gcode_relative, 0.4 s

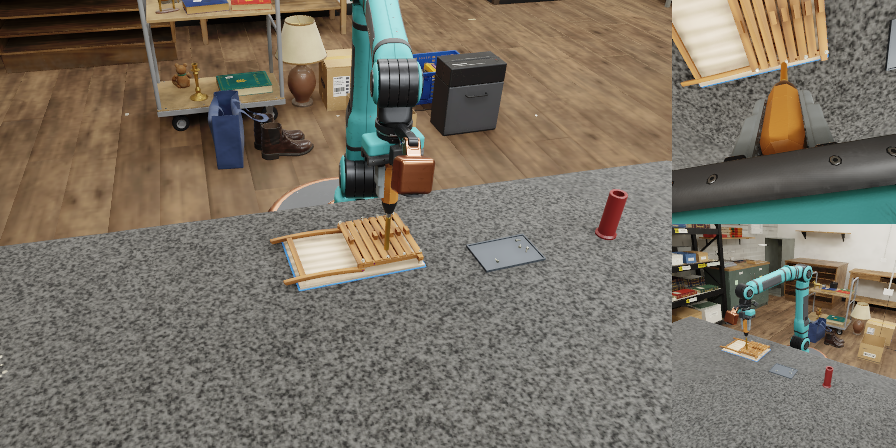R 574 -293 206, 0 0 -100, 27 96 0, 31. Base. Camera 1378 -928 855, -69 43 -58, 53 85 0

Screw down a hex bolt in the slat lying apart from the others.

G91 G1 X-1.7 Y-42.5 Z-6.6 A0.0 B0.0 C0.0 S21.3
